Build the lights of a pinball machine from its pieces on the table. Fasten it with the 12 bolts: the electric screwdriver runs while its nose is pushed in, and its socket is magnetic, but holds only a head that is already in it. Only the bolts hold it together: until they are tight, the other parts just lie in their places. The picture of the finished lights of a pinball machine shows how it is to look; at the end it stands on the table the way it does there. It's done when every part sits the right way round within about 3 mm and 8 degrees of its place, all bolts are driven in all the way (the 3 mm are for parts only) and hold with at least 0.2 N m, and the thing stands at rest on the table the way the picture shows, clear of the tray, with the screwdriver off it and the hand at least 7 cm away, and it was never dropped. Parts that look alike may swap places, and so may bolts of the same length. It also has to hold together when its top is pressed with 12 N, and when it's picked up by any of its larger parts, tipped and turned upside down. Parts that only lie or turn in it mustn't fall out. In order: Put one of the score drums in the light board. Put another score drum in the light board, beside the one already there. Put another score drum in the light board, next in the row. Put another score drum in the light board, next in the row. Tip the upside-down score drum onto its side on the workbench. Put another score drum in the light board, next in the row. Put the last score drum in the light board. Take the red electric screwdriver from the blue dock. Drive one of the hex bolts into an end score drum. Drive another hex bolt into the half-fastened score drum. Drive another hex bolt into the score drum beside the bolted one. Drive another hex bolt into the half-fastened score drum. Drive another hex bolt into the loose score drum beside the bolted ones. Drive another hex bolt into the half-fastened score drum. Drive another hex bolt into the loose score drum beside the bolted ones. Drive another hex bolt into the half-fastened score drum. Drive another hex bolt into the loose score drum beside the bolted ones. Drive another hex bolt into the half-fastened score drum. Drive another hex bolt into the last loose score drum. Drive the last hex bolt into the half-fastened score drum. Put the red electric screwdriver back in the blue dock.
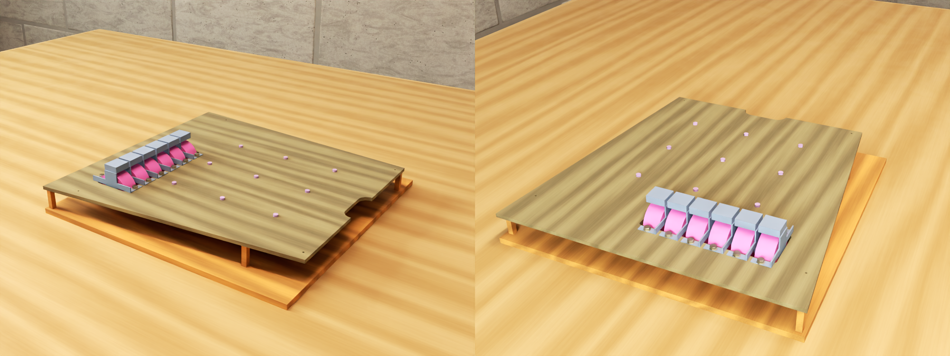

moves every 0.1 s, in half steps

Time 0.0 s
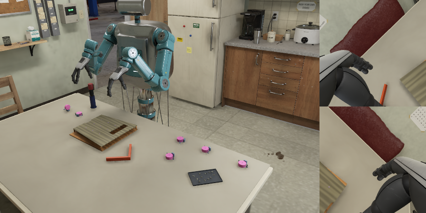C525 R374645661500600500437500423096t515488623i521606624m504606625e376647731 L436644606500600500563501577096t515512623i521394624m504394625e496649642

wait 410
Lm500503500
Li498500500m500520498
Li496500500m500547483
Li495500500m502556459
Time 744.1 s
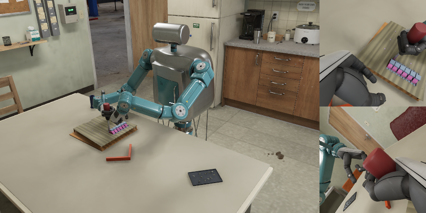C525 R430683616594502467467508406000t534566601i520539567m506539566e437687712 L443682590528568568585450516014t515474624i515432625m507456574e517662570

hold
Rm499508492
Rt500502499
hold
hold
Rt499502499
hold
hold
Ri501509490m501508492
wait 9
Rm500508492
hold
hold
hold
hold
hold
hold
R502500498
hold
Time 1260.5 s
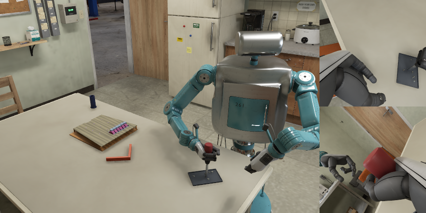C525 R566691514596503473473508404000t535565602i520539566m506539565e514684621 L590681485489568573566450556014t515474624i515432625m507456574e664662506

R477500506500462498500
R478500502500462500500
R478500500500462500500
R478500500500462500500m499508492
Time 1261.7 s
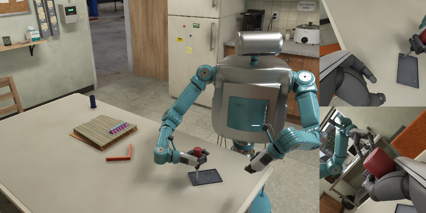C525 R550691517587502549548508413000t535565602i520539566m505539565e512677583 L590682485490568573566450556014t515474624i515432625m507456574e664662506

R490502491
R492500491500498502500
hold
R500502498
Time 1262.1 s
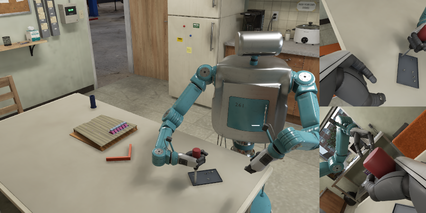C525 R549691516586503551551508414000t535565602i521539566m506539565e512676580 L589682485490568573566450556014t515474624i515432625m507456574e664662506

hold
hold
Ri501509491
hold
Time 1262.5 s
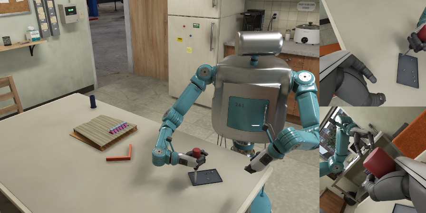C525 R549691516586503551551508414000t535565602i521539566m506539565e512676580 L589682485490568573566450556014t515474624i515432625m507456574e664662506

Rm499508492
hold
hold
hold
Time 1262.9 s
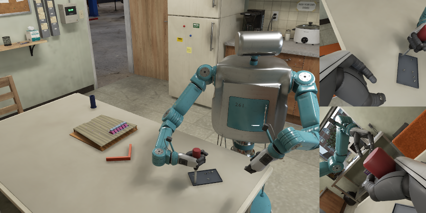C525 R549691516586503551551508414000t535565602i520539566m505539565e512676580 L590682485490568573566450556014t515474624i515432625m507456574e664662506

Ri501509492
hold
hold
hold
hold
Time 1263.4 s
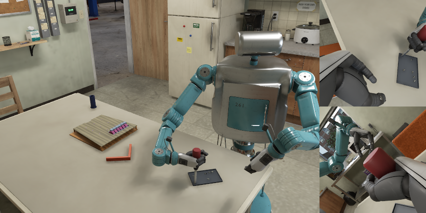C525 R549691516586503551551508414000t535565602i520539566m505539565e512676580 L590682485490568573566450556014t515474624i515432625m507456574e664662506

Rm501508492
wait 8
Rm500508493
hold
hold
hold
Rm499508492
hold
Ri501508491
hold
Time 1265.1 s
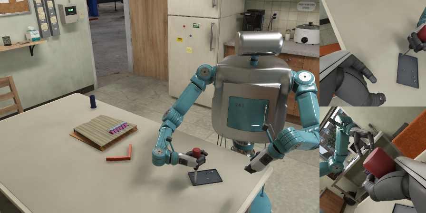C525 R549691516586503551551508414000t535565602i520539566m505539565e512676580 L590681485490568573566450556014t515474624i515432625m507456574e664662506

hold
hold
hold
Rm501508492
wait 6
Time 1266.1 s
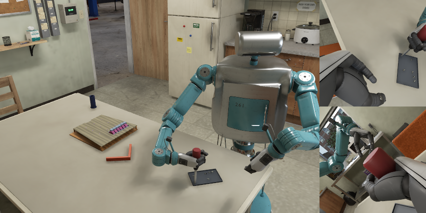C525 R549691516586503551551508414000t535565602i520539566m506539565e512676580 L590682485490568573566450556014t515474624i515432625m507456574e664662506

hold
hold
hold
hold
hold
Rm500508493
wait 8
R497500494
R494500491m499508492
R494502489
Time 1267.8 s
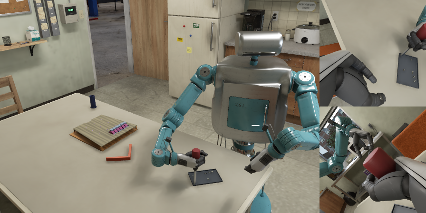C525 R548691515586503551551508414000t535565602i520539566m505539565e512675578 L589682485490568573566450556014t515474624i515432625m507456574e664662506

R494502491
Ri502509492
hold
R500502502m500508492
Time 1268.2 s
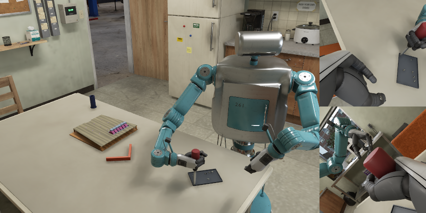C525 R548691514586503551551509414000t535565602i521539566m505539565e513674577 L590681485490568573566450556014t515474624i515432625m507456574e664662506

R503502504
R503502504
hold
R500498502m501508493
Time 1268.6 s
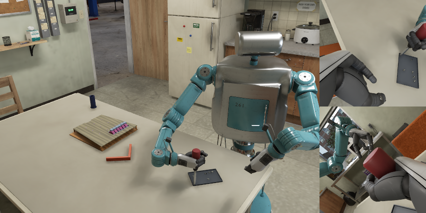C525 R548691515586503551551508414000t535565602i521539566m505539565e513675578 L589682485490568573566450556014t515474624i515432625m507456574e664662506

R500494502
R504494510492500503500
R511496518483500509500
R519506529476500516500i501509491m500508492
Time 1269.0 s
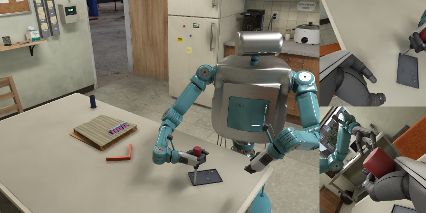C525 R550691518586511551551504414000t535565602i521539566m506539565e511676581 L589682485490568573566450556014t515474624i515432625m507456574e664662506

R522514533471500519500
R520520535469500521500
R520524535469500521500
R520528533469500521500
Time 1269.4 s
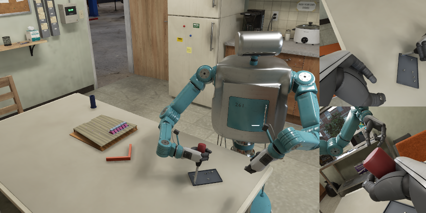C525 R554697525582535546551493414000t535565602i520539566m506539565e509678592 L589682485489568573566450556014t515474624i515432625m507456574e664662506

R521530531467500522500
R521532527467500522500e492502546
R518534525469500521500
R516536524469500521500
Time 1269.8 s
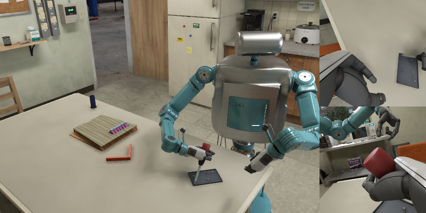C525 R558705530574557535553482417000t535565602i520539566m506539565e507679602 L589682485489568573566450556014t515474624i515432625m507456574e664662506

R514536522469500521500
R514538520469500521500
R511540516469500521500
R510542512467500522500
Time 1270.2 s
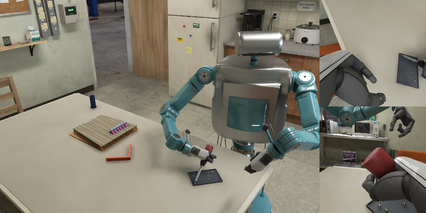C525 R561714534564574520557472422000t535565602i520539566m506539565e508680610 L589682485489568573566450556014t515474624i515432625m507456574e664662506

R508542511469500521500
R506536509475500518500
R503526504484500513500
R500514500491500506500m499508492
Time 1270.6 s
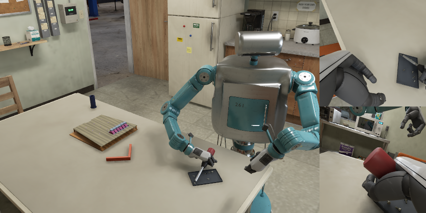C525 R562722534555583508560467427000t535565602i520539566m506539565e510682616 L589682485490568573566450556014t515474624i515432625m507456574e664662506

R500506500
hold
R500500500m500508492
hold
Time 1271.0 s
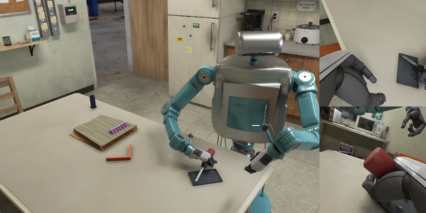C525 R561722534555583507560466428000t535565602i520539566m505539565e511682616 L589682485490568573566450556014t515474624i515432625m507456574e664662506

hold
Ri501508491
hold
Rm501508492
hold
hold
hold
hold
hold
hold
hold
hold
hold
Rm500508492
hold
hold
hold
Ri501509491
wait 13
Ri502509492
hold
hold
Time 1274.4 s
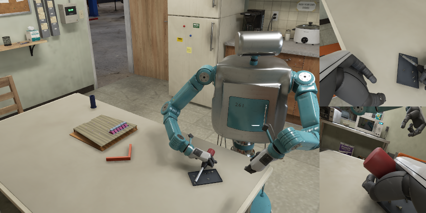C525 R562722534555583507560466427000t535565602i520539566m506539565e511682616 L589682485490568573566450556014t515474624i515432625m507456574e664662506

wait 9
Ri501509491
hold
hold
hold
Rm499508493
hold
hold
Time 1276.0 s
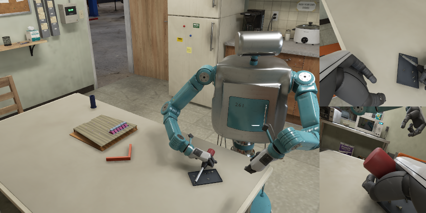C525 R562722534555583507560466427000t535565602i520539566m505539565e511682616 L589682485490568573566450556014t515474624i515432625m507456574e664662506

hold
hold
Rm501508492
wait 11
R496500501
R492502503500496500500
R493504505500494500500
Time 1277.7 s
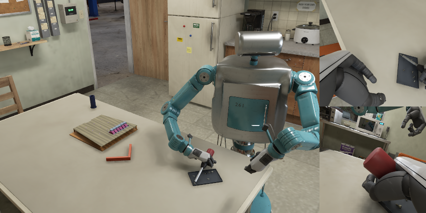C525 R561723535555583508561466429000t535565602i520539566m506539565e510682616 L589682485490568573566450556014t515474624i515432625m507456574e664662506

R495506505500492502500
R496504503
hold
R498500500
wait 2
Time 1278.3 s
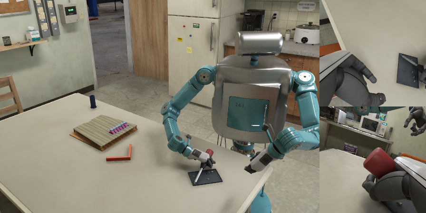C525 R560724536554583510564467430000t535565602i520539566m506539565e510682615 L589682485490568573566450556014t515474624i515432625m507456574e664662506

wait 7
R500502500
hold
R500502502
hold
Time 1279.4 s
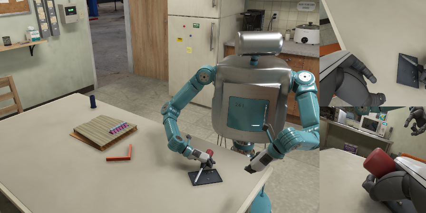C525 R560724536554584509564467430000t535565602i520539566m505539565e510682615 L589682485490568573566450556014t515474624i515432625m507456574e664662506

hold
hold
Ri501508491
hold
hold
Rm500508492
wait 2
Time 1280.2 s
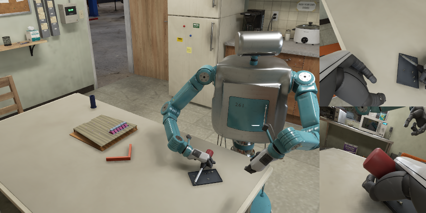C525 R560724536554584509564467430000t535565602i520539566m505539565e510682616 L589682485490568573566450556014t515474624i515432625m507456574e664662506

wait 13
Ri502508491
R498498498
R497498494
R497498494
R497496494
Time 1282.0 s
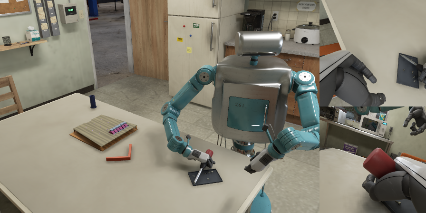C525 R559724535554583510564467430000t535565602i520539566m505539565e510682615 L589682485490568573566450556014t515474624i515432625m507456574e664662506

R497496494
R497498494
hold
R497500496
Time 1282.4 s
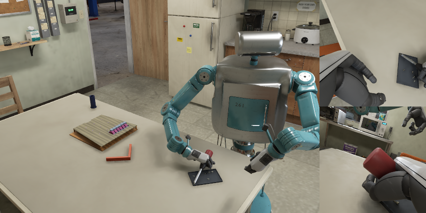C525 R559724534554583510564467430000t535565602i521539566m505539565e510682614 L589682485490568573566450556014t515474624i515432625m507456574e664662506

R497498496
hold
R495498497
R497496496i501509491
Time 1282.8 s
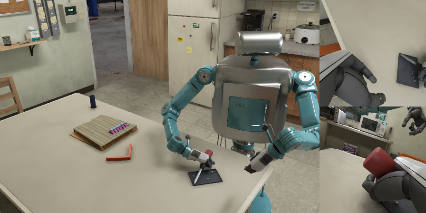C525 R559724534554583510564467430000t535565602i521539566m505539565e510682614 L590681485490568573566450556014t515474624i515432625m507456574e664662506

hold
R498496498
hold
R497498496
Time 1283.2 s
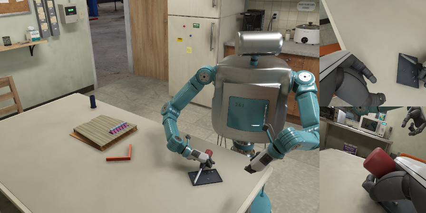C525 R559723534554583510563467430000t535565602i520539566m505539565e510682614 L589682485490568573566450556014t515474624i515432625m507456574e664662506

hold
R497500496
R498502498
hold
hold
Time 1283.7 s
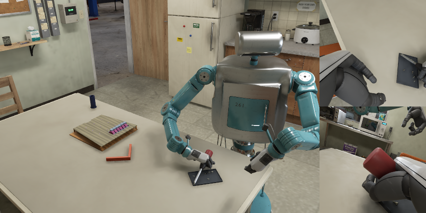C525 R559723534554583510564467430000t535565602i520539566m505539565e510682614 L590681485489568573566450556014t515474624i515432625m507456574e664662506

hold
hold
Ri501509491
hold
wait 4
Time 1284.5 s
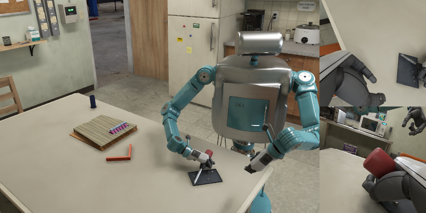C525 R559724534554583510564467430000t535565602i520539566m505539565e510682614 L590681485490568573566450556014t515474624i515432625m507456574e664662506

hold
hold
hold
hold
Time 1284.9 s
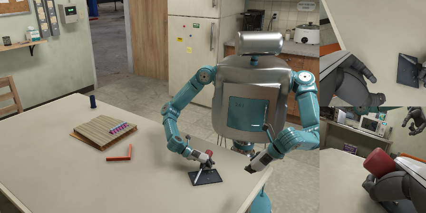C525 R559724534554583510564467430000t535565602i520539566m505539565e510682614 L590681485490568573566450556014t515474624i515432625m507456574e664662506

hold
hold
hold
hold
Rm500508493
